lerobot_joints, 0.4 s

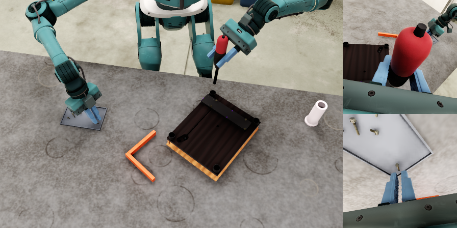R joints 58 66 -58 95 -95 72 161, 512 -339 793, 27 27 -93, -69 72 1, 8. L joints 87 56 -71 120 -89 44 6, 471 69 1014, 44 -75 -50, -86 -51 1, 34. Torso joints 268. Base. Camera 1181 -144 1830, -54 6 -84, 10 100 0
{"right_j1.pos": 57.7, "right_j2.pos": 65.8, "right_j3.pos": -58.2, "right_j4.pos": 94.9, "right_j5.pos": -95.2, "right_j6.pos": 71.8, "right_j7.pos": 161.0, "right_grip.pos": 7, "left_j1.pos": 86.8, "left_j2.pos": 56.4, "left_j3.pos": -71.2, "left_j4.pos": 120.3, "left_j5.pos": -89.1, "left_j6.pos": 44.2, "left_j7.pos": 6.3, "left_grip.pos": 31, "t1.pos": 267.9, "forward.pos": 0.0, "left.pos": 0.0, "turn_left.pos": 0.0}

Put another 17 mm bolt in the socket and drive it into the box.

{"right_j1.pos": 56.7, "right_j2.pos": 65.3, "right_j3.pos": -58.7, "right_j4.pos": 94.3, "right_j5.pos": -95.8, "right_j6.pos": 70.5, "right_j7.pos": 160.6, "right_grip.pos": 8, "left_j1.pos": 86.8, "left_j2.pos": 56.5, "left_j3.pos": -71.2, "left_j4.pos": 120.3, "left_j5.pos": -89.1, "left_j6.pos": 44.3, "left_j7.pos": 6.3, "left_grip.pos": 9, "t1.pos": 268.0, "forward.pos": -0.1, "left.pos": 0.0, "turn_left.pos": 0.0}
